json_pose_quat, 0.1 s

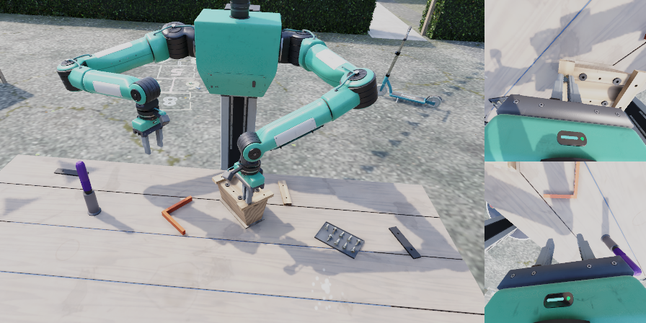R 478 -253 1012, 0 1 -100, 87 -50 0, 46. L 579 82 901, 0 0 -100, -80 -60 0, 9. Base. Camera 1412 95 1659, -81 -4 -59, -7 100 4
{"right": {"position": [0.478, -0.253, 1.012], "rotation": [0.004, -0.866, -0.500, -0.004], "gripper": 0.046}, "left": {"position": [0.579, 0.082, 0.901], "rotation": [0.002, 0.894, -0.448, 0.000], "gripper": 0.009}, "base": [0.000, 0.000, 0.000]}

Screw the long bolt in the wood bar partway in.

{"right": {"position": [0.479, -0.253, 1.011], "rotation": [0.004, -0.866, -0.500, -0.003]}, "left": {"position": [0.579, 0.082, 0.902], "rotation": [0.001, 0.896, -0.445, 0.000], "gripper": 0.008}}
